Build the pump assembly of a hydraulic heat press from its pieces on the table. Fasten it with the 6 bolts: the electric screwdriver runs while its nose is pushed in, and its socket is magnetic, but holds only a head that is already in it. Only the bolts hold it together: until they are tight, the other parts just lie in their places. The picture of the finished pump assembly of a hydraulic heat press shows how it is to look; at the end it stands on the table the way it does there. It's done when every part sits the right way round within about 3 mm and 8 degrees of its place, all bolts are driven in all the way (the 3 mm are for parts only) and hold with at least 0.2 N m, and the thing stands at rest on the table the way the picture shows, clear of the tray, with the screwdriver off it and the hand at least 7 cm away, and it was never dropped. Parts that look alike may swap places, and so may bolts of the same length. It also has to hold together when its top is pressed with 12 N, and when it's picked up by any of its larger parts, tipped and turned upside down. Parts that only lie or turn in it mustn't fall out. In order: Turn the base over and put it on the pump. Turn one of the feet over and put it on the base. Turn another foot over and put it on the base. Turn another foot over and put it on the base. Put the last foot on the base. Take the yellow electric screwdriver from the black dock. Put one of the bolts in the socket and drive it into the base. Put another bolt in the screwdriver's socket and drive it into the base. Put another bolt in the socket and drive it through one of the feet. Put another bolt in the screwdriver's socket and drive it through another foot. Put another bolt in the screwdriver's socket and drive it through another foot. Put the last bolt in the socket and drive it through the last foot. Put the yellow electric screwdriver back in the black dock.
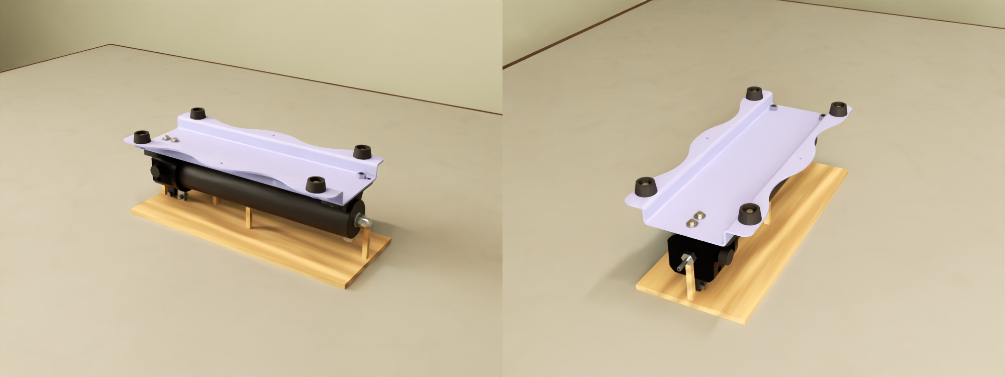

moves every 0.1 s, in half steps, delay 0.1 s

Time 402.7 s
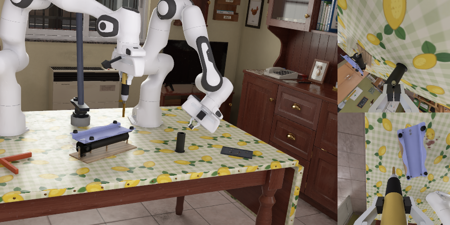C515 R466590671500600499440500580031e357514717 L539650735441574467580558485002e511514785

R508498511500510500500 L458486490526462533500
R516496521500524500500 L458488490526464533500
R527494536500538500500 L457490487528466534500
R533492546500548500500 L458488486528468534500
R537492552500552500500e521508517 L458490486530468535500
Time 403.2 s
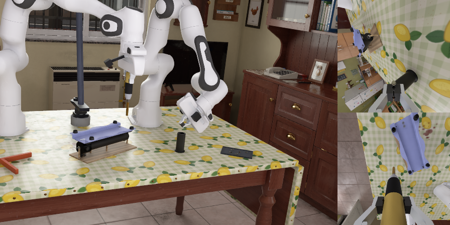C515 R470589677500600499459501591031e358515718 L527647731432563462557578528002e509514787

R536488549500554500500 L460490487530468535500
R537486547500554500500 L460490487531472536500
R538488548500554500500 L461488485531472536500
R539490551500552500500 L462486483533474537500
R538486550500554500500 L462486481535476538500
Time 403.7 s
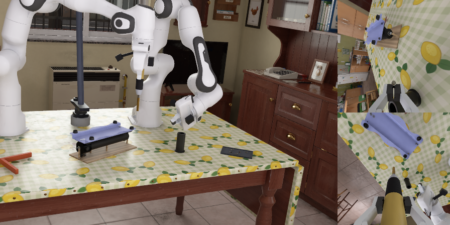C515 R480586690500600499510501600031e364517722 L517643727425551459518576563002e508514785

R538488550500554500500 L462488481535476538500
R539490551500554500500 L461488480535478538500
R539494551500554500500 L462488477535480538500
R538498550501554498500 L464486473535482538500
R538504550501554498500 L464486473537484538500
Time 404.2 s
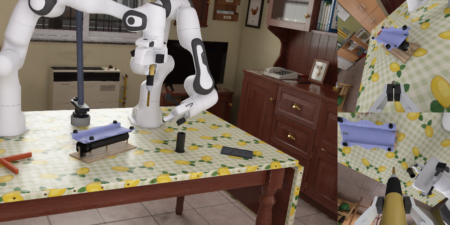C515 R490584703499600499558501582031e371521725 L507640721418538458479550584002e508514783

R535510546500554500500 L464486473537484538500
R530520539500550500500 L468486475537486538500
R521530530500544500500 L472486475535488538500
R512534517500526500500 L479488479526492529500
R505532507501510498500e507506513 L487492487517496520500
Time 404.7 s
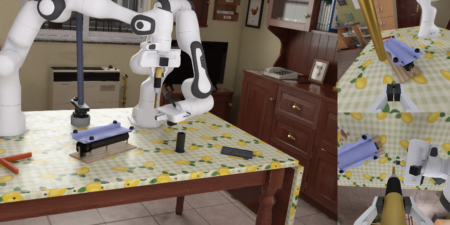C515 R498589713499600499588501548031e378527729 L498636714413523457458507590002e509516778

R500520500 L495494493509496509500
R500506500500500500500
L500500500500500500500
R500498500
R500500500500502500500
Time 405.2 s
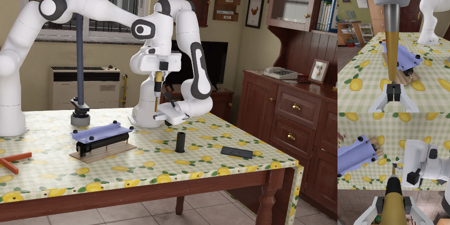C515 R498593714499600499589501546031e379528731 L497635713412520457456499590002e509517777

hold
hold
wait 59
R498504499
R496510500
R497514501
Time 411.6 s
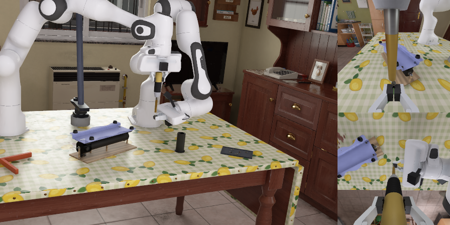C515 R498594713499600499589501545031e379527731 L497636713412520457456500590002e509517777

R499510502 L500498500
hold
hold
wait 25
R500500500
R500504500
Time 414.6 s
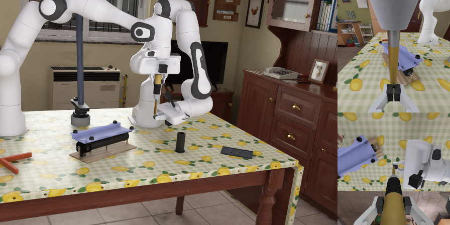C515 R498596714500600499589501545031e379527731 L497635713412520457456500590002e509517777

R500510500
R500514500
R500516500
R500514500
hold
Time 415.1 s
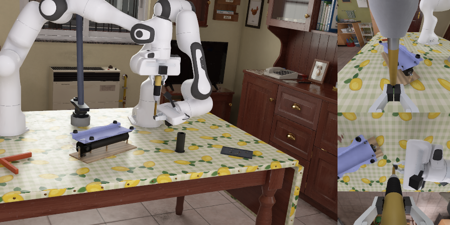C515 R498597714499600499589501545031e379528731 L497636713412521457456500590002e509517777

R499510502
hold
hold
R498506499
R501502498
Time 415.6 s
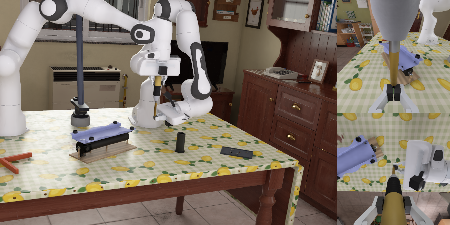C515 R497598714499600499589501545031e379528731 L497636713412520457456500590002e509517776

R501498498
R502506501
hold
R500504500
R500498500
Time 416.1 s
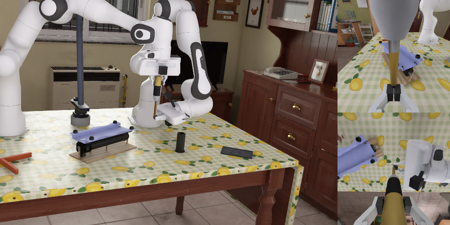C515 R498598714499600499589501545031e379528731 L497636713412520457456500590002e509517777

R500498500
hold
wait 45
L500500500500500500514
L500500500500500500508
hold
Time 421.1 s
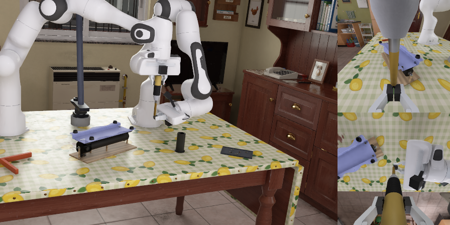C515 R498597714499600499589501545031e379528731 L497635713412520457456500590002e509517777

hold
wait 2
R500492500 L505498503
R500482500 L518496509
R493472496 L536494513499500497500
R479466485 L548496515499502488500
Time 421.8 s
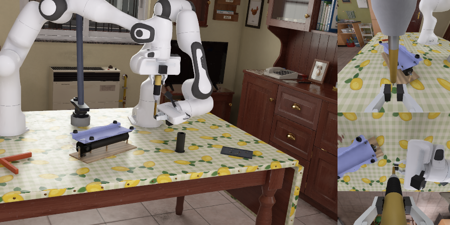C515 R498596714500600499589501545031e379527731 L499635714412520457456500590010e510517777

R459466471 L562500515498504477500
R436470457 L582508514496506462500
R420480449 L599514512497508452500
R414492444 L607516509497510447500
R414500444 L608522507498514445500
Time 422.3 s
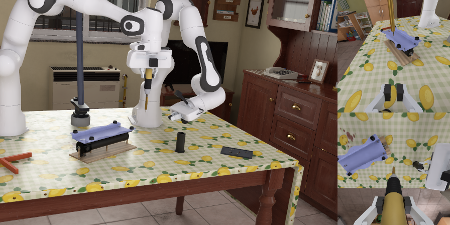C515 R482589704500600499589500545031e363517726 L520636718420545460463514592010e509515783

R416502445 L609524505498516445500
R417504447 L610526504500516446500
R418510445 L610528504504518448500
R416516445 L608530503505520449500
R415520446 L606532499505522449500e509516469
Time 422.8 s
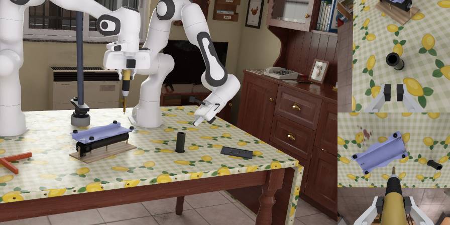C515 R462590691500600499589500545031e349511722 L546642720441575470485527595010e511516782

R417522447501500503500 L606536499507522450500
R418526446 L606540499509524451500
R419530446 L606544499512524450500
R422534450 L602548497513526451500
R431538454e462500486 L593554497514526453500
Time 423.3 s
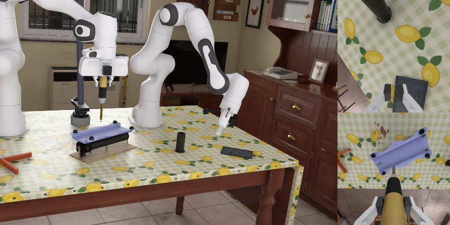C515 R440597676499600500589501546031e334509719 L575652720474595485517520597010e516522772

R443544462 L578562496516524459500
R461544476 L555560498513520466500
R481538488 L526552502507512481500
R496526498 L508536502502504492500
L500520500
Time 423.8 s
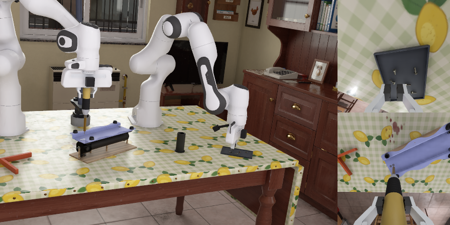C515 R427609668499600500589501545031e329509717 L592666720502600499539500592010e521533759

hold
R500498500
hold
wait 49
R500500500
R499508497
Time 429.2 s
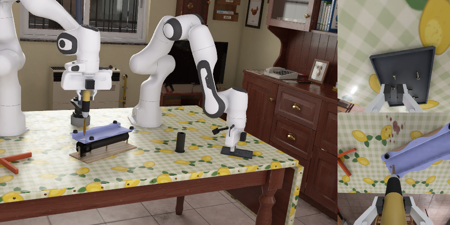C515 R427610668499600500589501545031e330509717 L592668720503600499539500592010e522534758

R500516496
R499516497
R501508498
R499504497
R500502496
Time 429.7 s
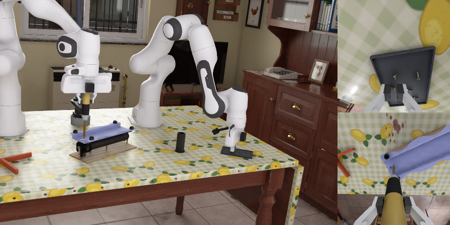C515 R427613667499600500589501545031e332509717 L592668720503600499539500592010e522534758

R501498498
R502498501
R501498503
R498498504
R497498501
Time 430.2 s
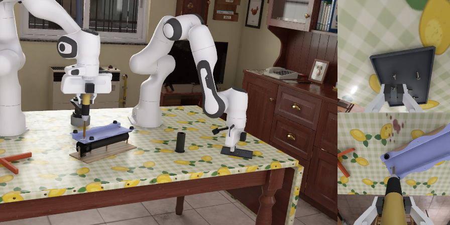C515 R427614667499600500589501545031e333509717 L592668720503600499539500592010e522534758

R496498498
hold
R501500498
R503500499
hold
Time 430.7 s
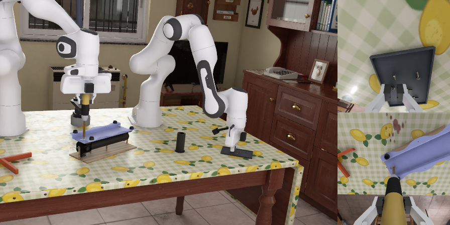C515 R427614667499600500589501545031e332509717 L592668720503600499539500592010e522534758

hold
hold
hold
hold
hold
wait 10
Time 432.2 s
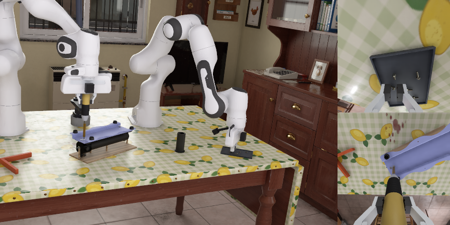C515 R427614667499600500589501545031e332509717 L592668720503600499539500592010e522534758

hold
hold
hold
hold
hold
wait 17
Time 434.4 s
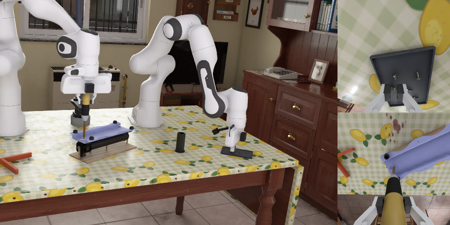C515 R427614667499600500589501545031e332509717 L592668720503600499539500592010e522534758

hold
hold
hold
hold
hold
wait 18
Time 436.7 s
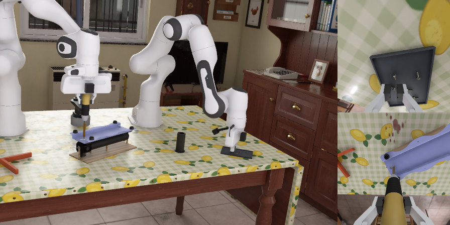C515 R427614667499600500589501545031e332509717 L592668720503600499539500592010e522534758

hold
hold
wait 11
R500502500
R500508500
R500512500
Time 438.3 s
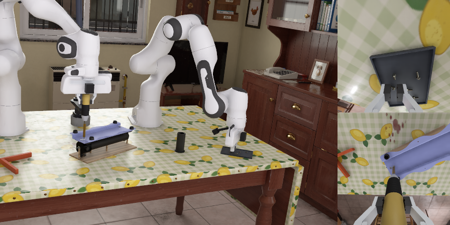C515 R427614667499600500589501545031e333509717 L592668720503600499539500592010e522534758

R500512500
hold
R500508500
hold
hold
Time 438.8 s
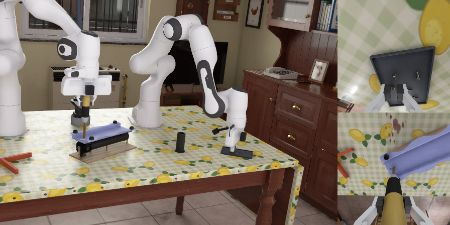C515 R427616667498600500589501545031e334509717 L592668720503600499539500592010e522534758

hold
R498508499
R498510499
hold
hold
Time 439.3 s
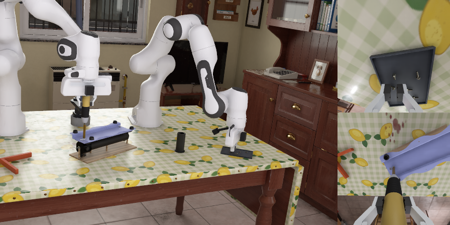C515 R427616667499600500589501545031e334509717 L592668720503600499539500592010e522534758

L500502500501498498500
R500510500 L502506501501492498500
L501510503500488500500
L503510504500486500500
L504508502500490500500
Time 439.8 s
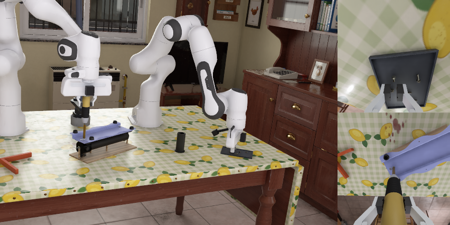C515 R427616667498600500589501545031e335509717 L593670720504600499533500594010e522535757

L502508501
R498510499 L501508503
L500508500
L502506501
L500504500
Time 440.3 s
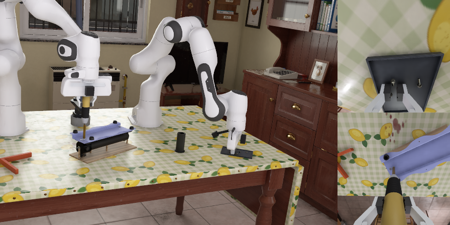C515 R427616667498600501589501545031e335509717 L593672720504600499530499595010e522537756

hold
hold
R497510501 L500502500500500500497
hold
hold
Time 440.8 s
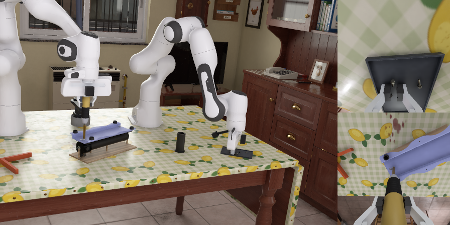C515 R427617667499600500589501545031e335509717 L593672720504600499530500595006e523537756

R500510500 L500502500500500500497
hold
hold
hold
hold
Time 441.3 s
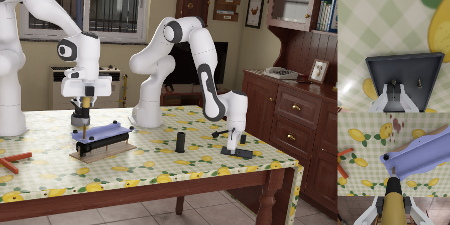C515 R427617667498600500589501545031e335509717 L593672720504600499530500595002e523537756

R498510499 L500502500500500500504
hold
hold
hold
hold
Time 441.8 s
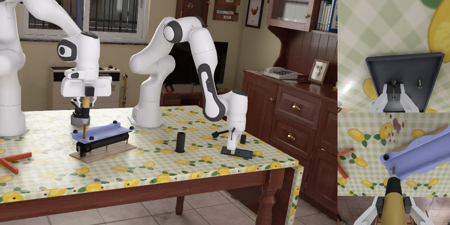C515 R427617667499600500589501545031e335509717 L593672720504600499530500595002e523537756

hold
R498510499
hold
hold
hold
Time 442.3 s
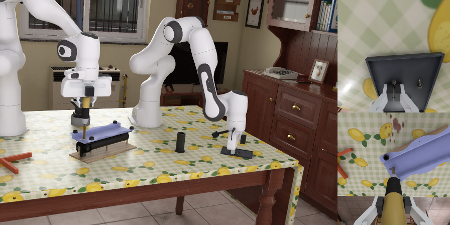C515 R427617667499600501589501546031e335509717 L593672720504600499530500595002e523537756

R499510502
hold
hold
R498510499
hold
